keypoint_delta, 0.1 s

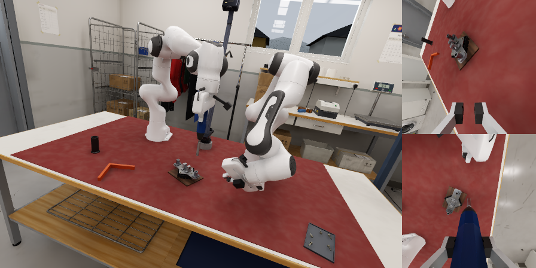R 37 215 779, 0 100 0, -31 0 -95, 34. L 182 465 741, -68 58 45, 71 68 18, 15. Camera 576, 5 35 94, 99 -13 0

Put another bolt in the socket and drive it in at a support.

R500499500496499490503499510 L530488494516526479517525502
